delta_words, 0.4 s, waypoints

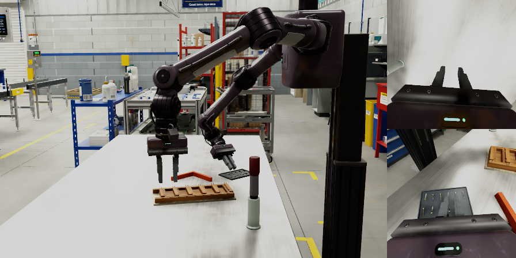R 175 535 1854, 41 62 -67, -84 -3 -54, 11. L -77 360 1138, 0 100 0, -98 0 -18, 31. Base. Camera 1336, 0 19 98, 100 1 0

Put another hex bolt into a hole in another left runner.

R right 6 down 4 away 8 tipright 3 L near 1 B500500500
